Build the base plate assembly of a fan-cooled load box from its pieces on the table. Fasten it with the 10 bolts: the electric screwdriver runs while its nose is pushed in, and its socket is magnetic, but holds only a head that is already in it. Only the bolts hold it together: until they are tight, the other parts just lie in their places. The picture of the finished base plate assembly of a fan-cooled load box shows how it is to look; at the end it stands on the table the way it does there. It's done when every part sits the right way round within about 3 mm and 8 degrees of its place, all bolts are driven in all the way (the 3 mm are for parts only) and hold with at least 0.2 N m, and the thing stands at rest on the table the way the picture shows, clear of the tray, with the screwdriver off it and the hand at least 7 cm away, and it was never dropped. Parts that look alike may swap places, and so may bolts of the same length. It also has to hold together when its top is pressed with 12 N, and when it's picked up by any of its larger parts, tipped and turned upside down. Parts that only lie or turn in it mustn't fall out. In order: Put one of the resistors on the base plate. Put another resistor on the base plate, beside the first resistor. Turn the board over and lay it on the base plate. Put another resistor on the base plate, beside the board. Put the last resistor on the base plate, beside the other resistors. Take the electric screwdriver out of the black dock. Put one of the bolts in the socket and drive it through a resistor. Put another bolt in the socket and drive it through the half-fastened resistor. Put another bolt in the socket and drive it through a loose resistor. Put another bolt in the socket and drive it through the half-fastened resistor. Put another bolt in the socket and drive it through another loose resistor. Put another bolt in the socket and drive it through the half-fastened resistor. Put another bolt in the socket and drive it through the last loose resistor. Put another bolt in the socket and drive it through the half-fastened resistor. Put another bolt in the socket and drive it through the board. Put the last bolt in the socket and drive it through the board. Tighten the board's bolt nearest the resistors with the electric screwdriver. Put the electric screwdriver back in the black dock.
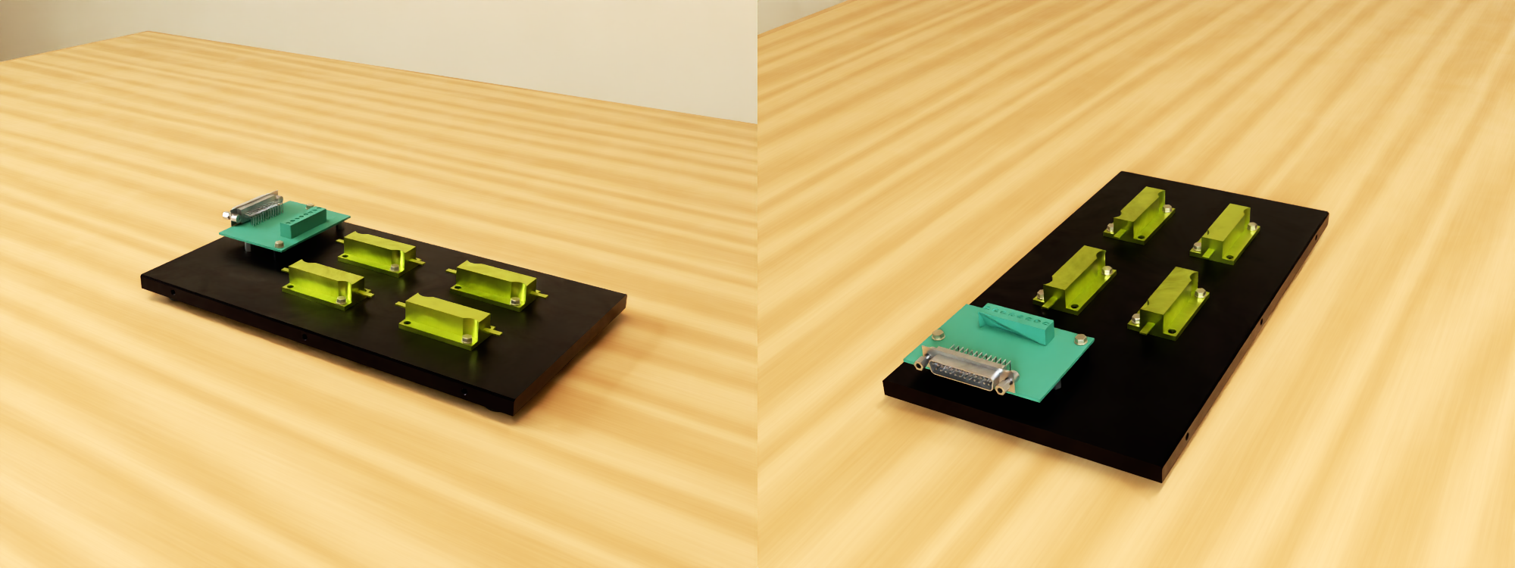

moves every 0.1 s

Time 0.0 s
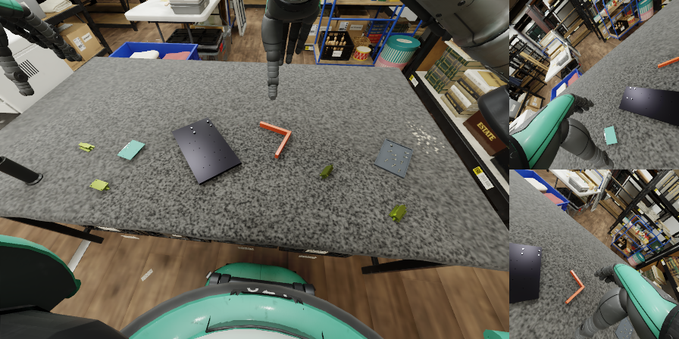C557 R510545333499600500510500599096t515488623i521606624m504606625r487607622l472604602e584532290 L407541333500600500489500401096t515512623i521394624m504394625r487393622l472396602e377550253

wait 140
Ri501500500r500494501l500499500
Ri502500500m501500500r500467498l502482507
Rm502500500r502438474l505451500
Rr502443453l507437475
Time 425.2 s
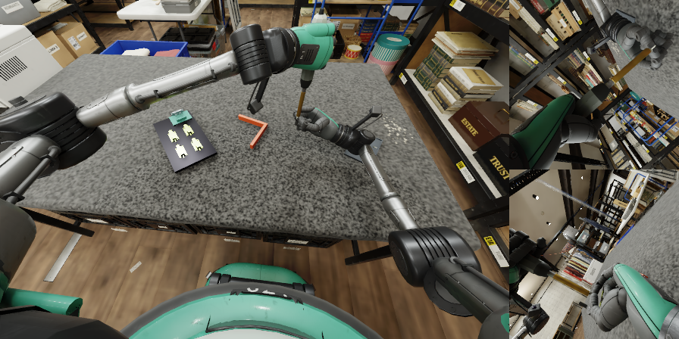C557 R529587347410475466466497594000t518541606i519554607m507545563r490543556l478541551e578589258 L532545363517507598403483518000t535436603i520461566m505462567r491467563l479469561e422549297

hold
Rt500504498
hold
R500500499
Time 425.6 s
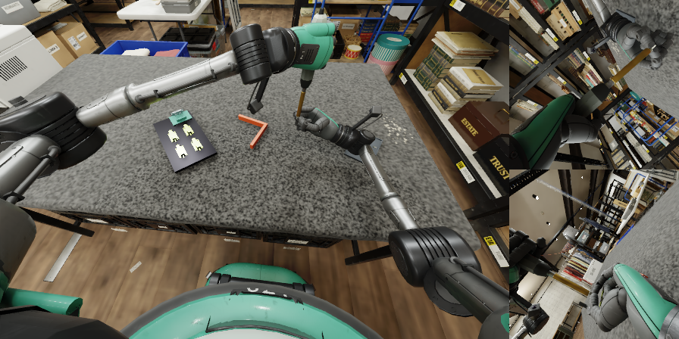C557 R529587347409475466466497594000t518541606i519554607m507545563r490543556l478541551e578589258 L532545363517507598403483518000t535436603i520461566m505462567r491467563l479469561e422549297

R500501499
hold
hold
Lm500494491
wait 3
R500501500
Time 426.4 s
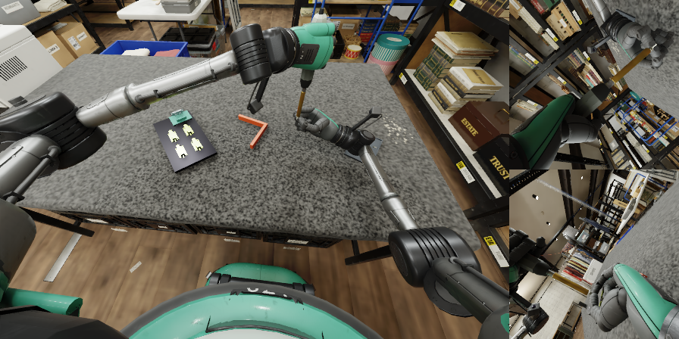C557 R529587347409475466466497594000t518541606i519554607m507545563r490543556l478541551e578589258 L532545363517507598403483518000t535436603i520461566m506462567r491467563l479469561e422549297

R500503499
R500505499
R500505499
hold
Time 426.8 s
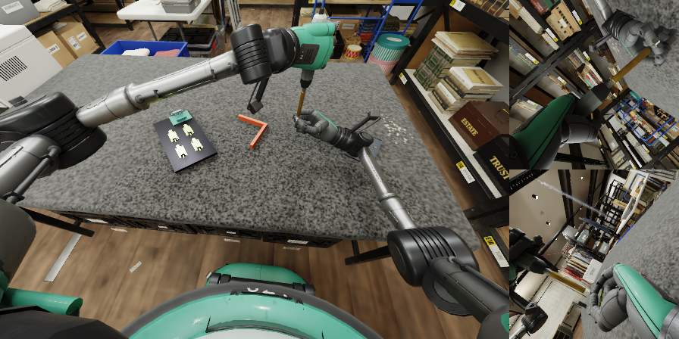C557 R529589347409474466466497594000t518541606i519554607m507545563r490543556l478541551e577589258 L532545363517507598403483518000t535436603i520461566m506462567r491467563l479469561e422549297

R500501499
hold
Li500492490
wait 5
Lm500493492
hold
hold
Ll500492487
hold
Li501492491
hold
hold
Ri501496498 Ll499492487
hold
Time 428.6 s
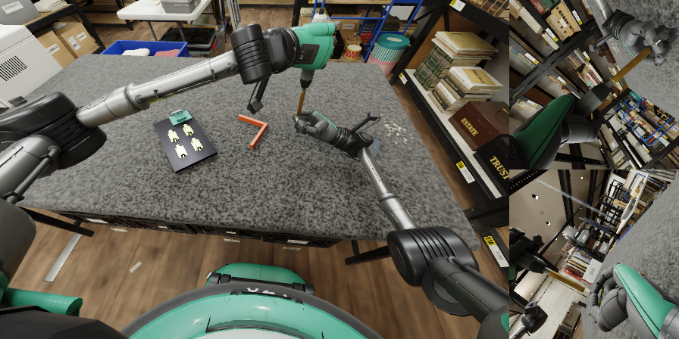C557 R529589347409475466466497594000t518541606i519554607m507545563r490543556l478541551e577589258 L532545363517507598403483518000t534436603i520461566m506462567r491467563l479469561e422549297

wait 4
Lm499493491
hold
hold
hold
Li501493490
Rt499504497
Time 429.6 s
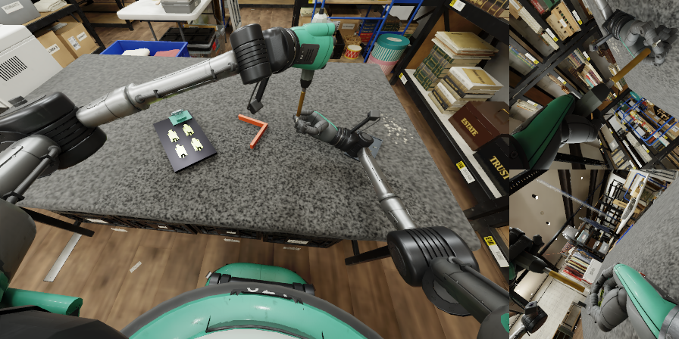C557 R529589347409475466466497594000t518541606i519553607m507545563r490543556l478541551e577589258 L532545363517507598403483518000t534436603i520461566m505462567r491467563l479469561e422549297

hold
hold
Rt500504498
hold
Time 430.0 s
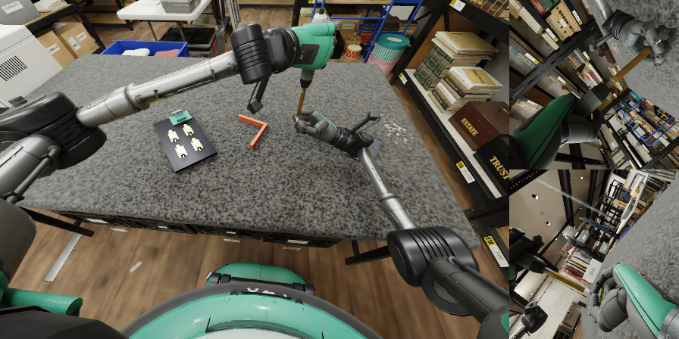C557 R529589347409475466466497594000t517541605i519553607m507545563r490543556l478541551e577589258 L532545363517507598403483518000t534436603i520461566m505462567r491467563l479469561e422549297

Lm500493491
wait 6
Li501492491
hold
Lm500493491
Rt501504498
R501499500500505500500
R501498500500512500500
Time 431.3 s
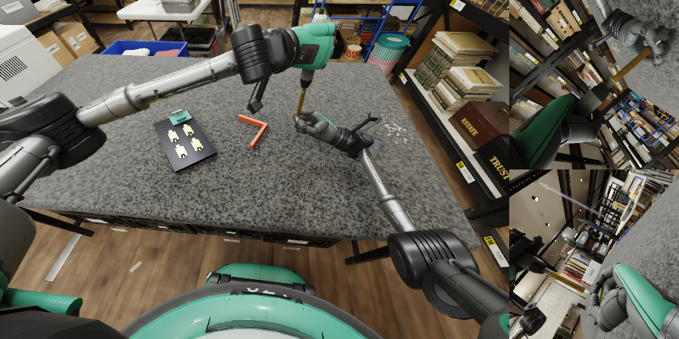C557 R529589347408475470470497595000t517541606i519553607m507545563r490543556l478541551e577590257 L532545363517507598403483518000t535436603i520461566m505462567r491467563l479469561e422549297

R501497499500516500500
R500497498500517501500
R499498498500513501500
R499499499
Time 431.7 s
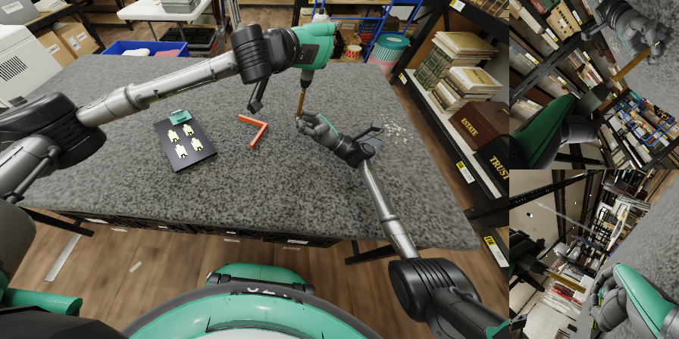C557 R529588348404474489489497599000t517541606i519553607m507545563r490543556l478541551e577596246 L532545363517507598403483518000t535436603i520461566m505462567r491467563l479469561e422549297

hold
R500500500500500500500
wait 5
R500499500
hold
hold
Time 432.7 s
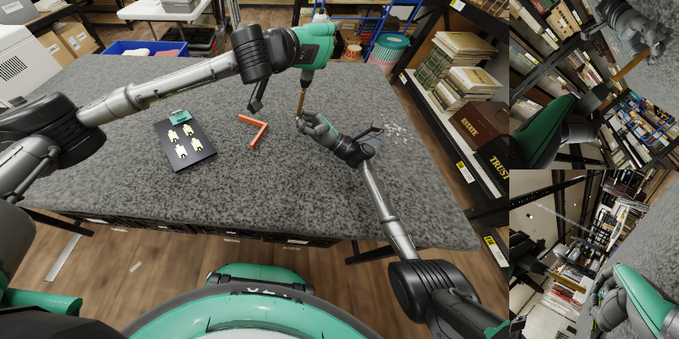C557 R529588348404474489489497599000t517541606i519553607m507545563r490543556l478541551e577596245 L532545363517507598403483518000t535436603i520461566m505462567r491467563l479469561e422549297

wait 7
R500499499500502500500
R500497498500507500500
R500495497500510500500
R500495497500508500500
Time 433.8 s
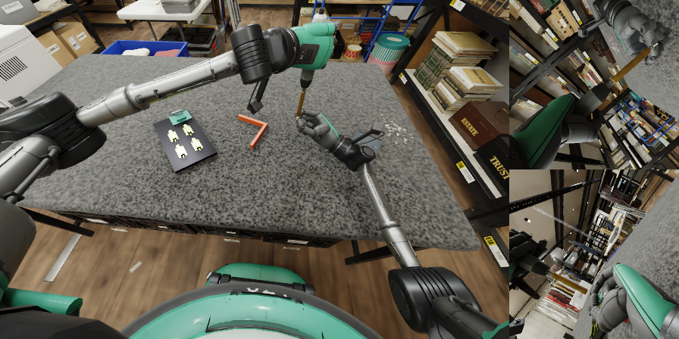C557 R529588347403474496497497600000t517541606i519553607m507545563r490543556l478541551e576598241 L532545363517507598403483518000t535436603i520461566m505462567r491467563l479469561e422549297

R500497499 Li500492491
R500498500
R500498501
hold
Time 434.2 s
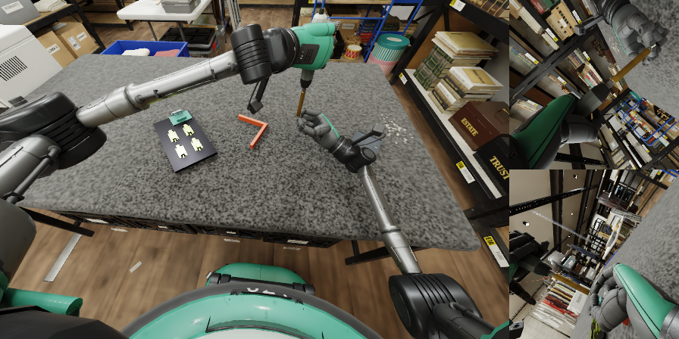C557 R529587347403474499500497600000t517541606i519553607m507545563r490543556l478541551e576598240 L532545363517507598403483518000t534436603i520461567m505462567r491467563l479469561e422549297

hold
Rt502504498
hold
hold
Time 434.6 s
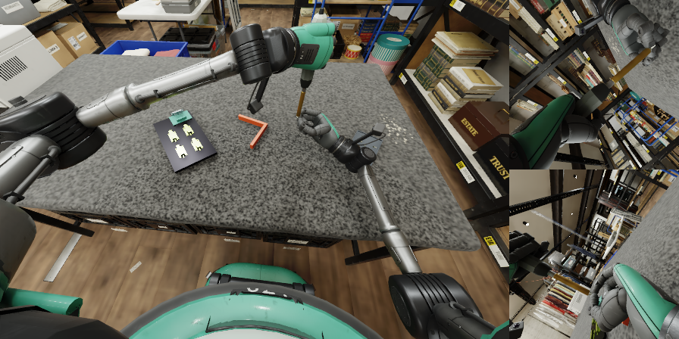C557 R529587348403474499500497600000t518541606i519553607m507545563r490543556l478541551e576598240 L532545363517507598403483518000t534436603i520461567m505462567r491467563l479469561e422549297

Li501492491
R500498499
hold
R500498499
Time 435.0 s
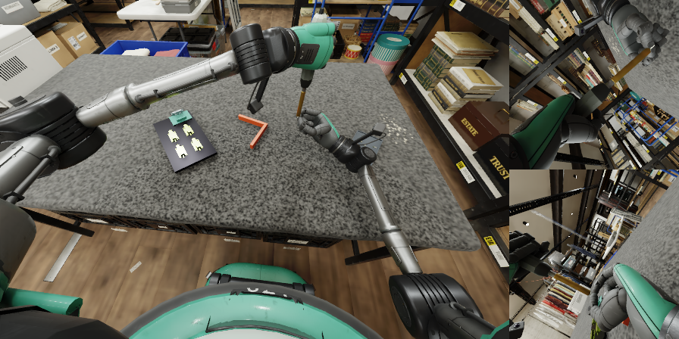C557 R529586347403474499500497600000t519541606i519553607m507545563r490543556l478541551e576598240 L532545363517507598403483518000t534436603i520461567m505462567r491467563l479469561e422549297

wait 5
R500499500 Li501493490
R500499501
R499499502
R498499501500501500500e502500500
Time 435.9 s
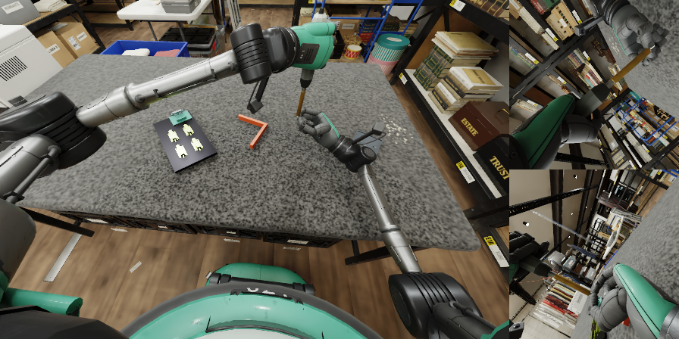C557 R528586348403474499500497600000t518541606i519553607m507545563r490543556l478541551e576598240 L532545363517507598403483518000t534436603i520461566m505462567r491467563l479469561e422549297

R498499499500502500500
R499498497500502500500
R501498497501503500500
hold
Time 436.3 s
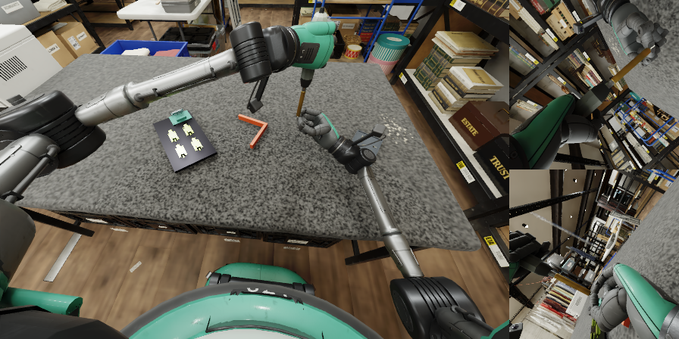C557 R529586347403474503504497600000t518541606i519553607m507545563r490543556l478541551e576599238 L532544363517508598403483518000t534436603i520461566m505462567r491467563l479469561e422549297

R502499500500502500500t501504498
R502499501500503500500 Lr499492489
R501500501500503500500
R499499500500503500500
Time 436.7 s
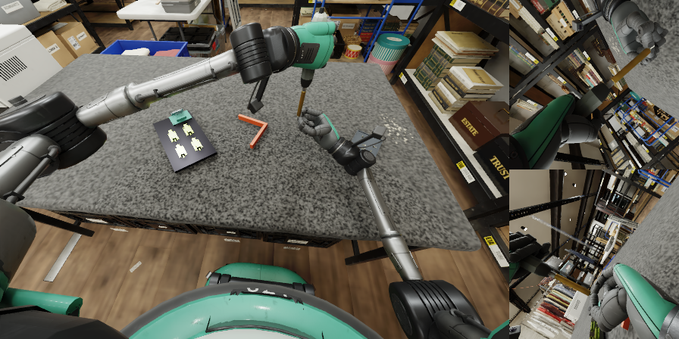C557 R529586348404474506507497600000t518541606i519553607m507545563r490543556l478541551e576599237 L532544363517507598403483518000t534436603i520461566m505462567r491467563l479469561e422549297

hold
R499499499500502500500 Li501492491
R499499499500503500500
hold
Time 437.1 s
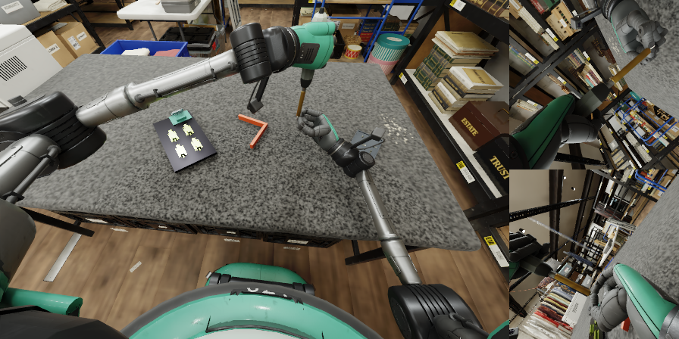C557 R529586348404474509511497599000t518541606i519553607m507545563r490543556l478541551e575600235 L532544363517507598403483518000t534436603i520461566m505462567r491467563l479469561e422549297

R499498498500502500500
R500499498500502500500
R501499499500503500500
R500499500
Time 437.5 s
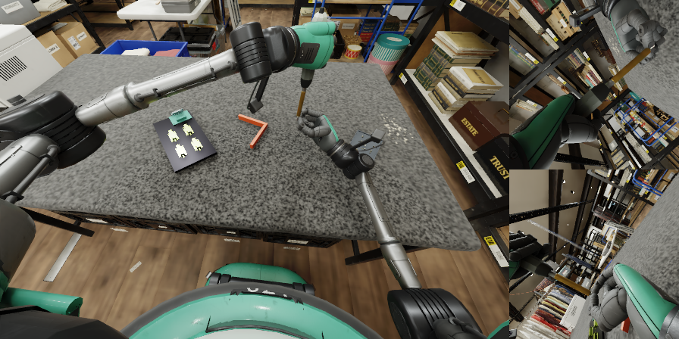C557 R529586347404474513514497599000t518541606i519553607m507545563r490543556l478541551e574600234 L532544363517508598403483518000t534436603i520461566m505462567r491467563l479469561e422549297

hold
R499500500
R499501500
hold
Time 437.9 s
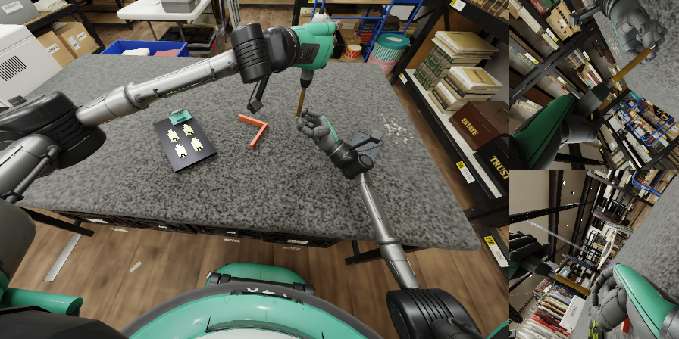C557 R528586348404474513514497599000t518541606i519553607m507545563r490543556l478541551e574600233 L532545363517508598403483518000t534436603i520461566m505462567r491467563l479469561e422549297

R500501499
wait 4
Lm500493492
R500500500
hold
R499500500
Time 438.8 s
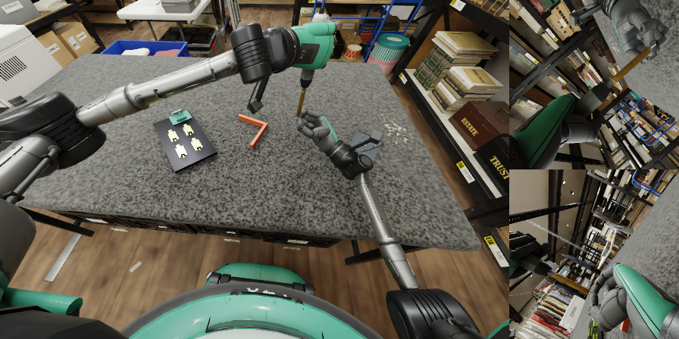C557 R529587348404474513514497599000t518541606i519553607m507545563r490543556l478541551e574601233 L532545363517507598403483518000t534436603i520461566m506462567r491467563l479469561e422549297

hold
hold
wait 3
R500501500
R501503500
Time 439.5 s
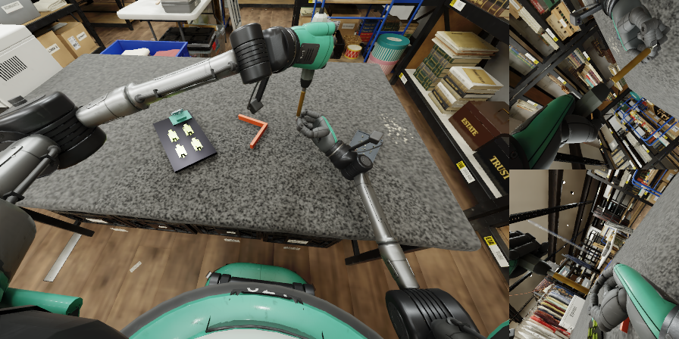C557 R528587348404474513514497599000t518541606i519553607m507545563r490543556l478541551e573601234 L532545363517507598403483518000t534436603i520461566m506462567r491467563l479469561e422549297

R501504500
R500505500
hold
hold
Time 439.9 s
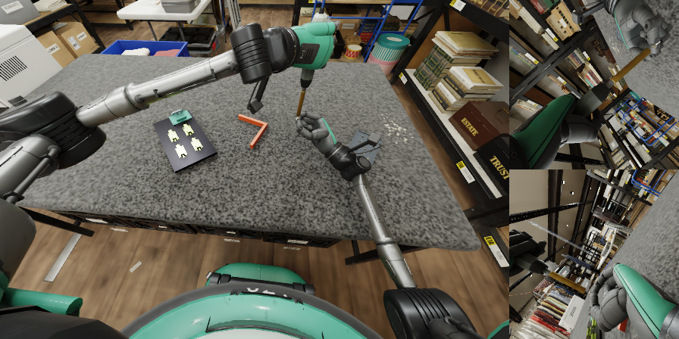C557 R528589348404474513514497599000t518541606i519553607m507545563r490543556l478541551e573601234 L532545363517507598403483518000t534436603i520461566m506462567r491467563l479469561e422549297

hold
Lm500494491
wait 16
Li500492490
hold
Lm499493492
hold
hold
hold
hold
hold
Lm500493492
Li501492490
hold
hold
hold
hold
hold
hold
Lm500494491
hold
Li501492491
hold
hold
hold
hold
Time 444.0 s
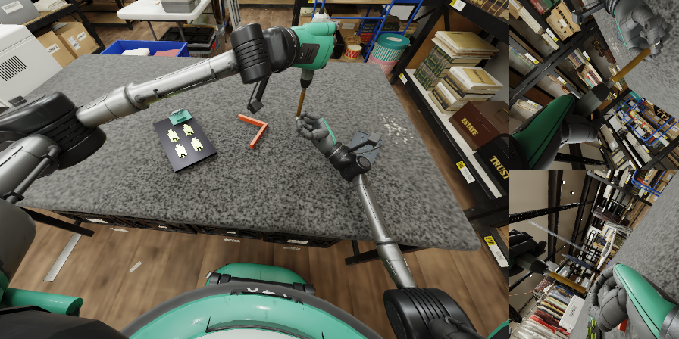C557 R528589348404474513514497599000t518541606i519553607m507545563r490543556l478541551e573601234 L532545363517507598403483518000t534436603i520461566m505462567r491467563l479469561e422549297

R500499499500506500500
R501499499500513500500e494504483
R500500498500518500500e492505477
R499500497500519500500
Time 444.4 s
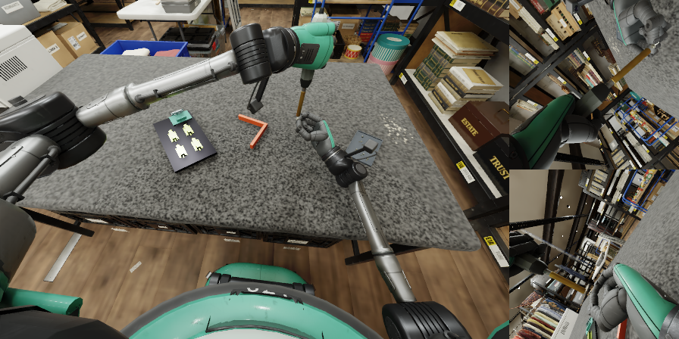C557 R529589348408474529531497595000t518541606i519553607m507545563r490543556l478541551e571602228 L532545363517507598403483518000t534436603i520461566m505462567r491467563l479469561e422549297

R499500497500519500500
R500499497500518500500
R500499498500512500500
R499499499
